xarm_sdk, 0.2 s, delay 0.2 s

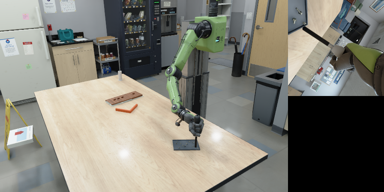R 530 -568 145, 74 -67 -8, 67 74 -5, 0, tips 35 62 103, 20 36 70, 6 35 69, -9 32 64. Base. Camera 1227 -1265 778, -80 46 -40, 51 86 -4
arm.set_servo_cartesian([530.0, -567.8, 145.1, -149.2, 85.0, 168.4])
arm.set_gripper_position(0)
arm.move_thumb(35.0, 62.5, 103.1)
arm.move_index(19.7, 35.9, 70.0)
arm.move_middle(5.9, 35.3, 69.4)
arm.move_ring(-9.1, 31.8, 64.1)
base.move(0.0, 0.0, 0.0)

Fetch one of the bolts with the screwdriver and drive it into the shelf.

arm.set_servo_cartesian([494.7, -582.3, 185.8, -157.5, 86.1, 169.4])
arm.move_thumb(34.2, 65.0, 101.6)
arm.move_index(20.7, 44.0, 56.2)
arm.move_middle(6.3, 45.3, 56.4)
arm.move_ring(-10.0, 43.7, 53.0)
base.move(0.3, 0.0, 0.0)
